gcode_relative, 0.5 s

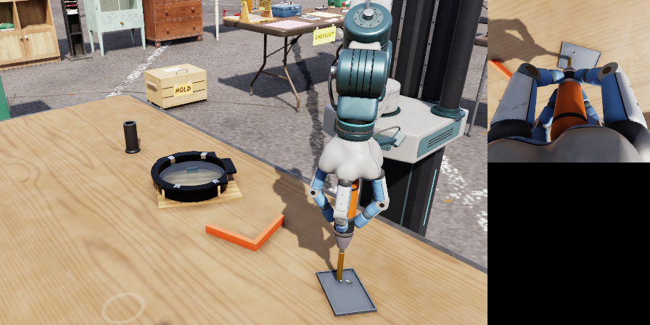R 553 276 912, 0 0 -100, 89 46 0, 28, tips 0 -23 156, 25 0 156, 0 23 157, -22 0 157. Base. Camera 1129 654 1354, -59 -67 -45, -75 66 0

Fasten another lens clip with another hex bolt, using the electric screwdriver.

G91 G1 X1.6 Y11.6 Z-0.1 A0.0 B0.1 C16.7 S12.9
